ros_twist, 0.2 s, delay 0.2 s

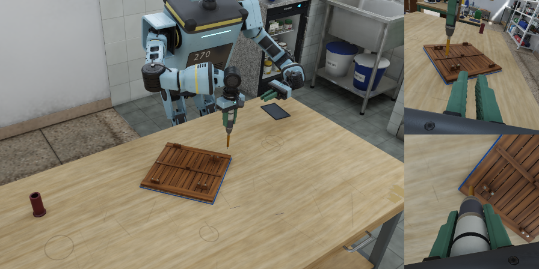R 530 -195 226, 1 1 -100, 2 -100 0, 31. L 441 78 217, 5 -99 -16, -100 -5 0, 12. Base. Camera 1628 -1096 1143, -67 47 -57, 56 83 3

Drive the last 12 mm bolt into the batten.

right_twist: {linear: {x: 0.092, y: -0.139, z: -0.078}, angular: {x: 0.00, y: 0.00, z: 0.00}}
right_gripper: {position: 0.001}
left_twist: {linear: {x: 0.000, y: 0.000, z: 0.000}, angular: {x: 0.00, y: 0.00, z: 0.00}}
left_gripper: {position: 0.012}
cmd_vel: {linear: {x: 0.000, y: 0.000}, angular: {z: 0.00}}
